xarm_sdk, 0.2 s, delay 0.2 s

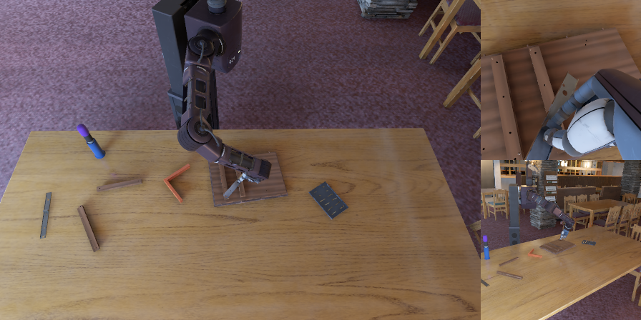R 334 -352 110, -45 -39 -80, 7 88 -46, 0, tips 13 30 104, 13 48 105, 5 36 60, -8 34 53, -18 33 48. Base. Camera 574 -865 1180, -23 47 -85, 89 46 2
arm.set_servo_cartesian([334.0, -351.7, 110.1, -150.0, -22.0, 163.6])
arm.set_gripper_position(0)
arm.move_thumb(12.6, 29.6, 104.3)
arm.move_index(13.4, 47.6, 105.2)
arm.move_middle(5.3, 36.4, 60.1)
arm.move_ring(-8.4, 34.5, 53.3)
arm.move_little(-17.9, 32.8, 48.3)
base.move(0.0, 0.0, 0.0)

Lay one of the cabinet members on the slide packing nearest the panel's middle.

arm.set_servo_cartesian([320.5, -336.2, 96.5, -161.4, -20.4, 182.2])
arm.move_thumb(13.4, 31.9, 104.3)
arm.move_index(14.3, 44.8, 104.6)
arm.move_middle(5.3, 36.3, 60.0)
arm.move_ring(-8.4, 34.6, 53.3)
arm.move_little(-17.8, 32.8, 48.9)
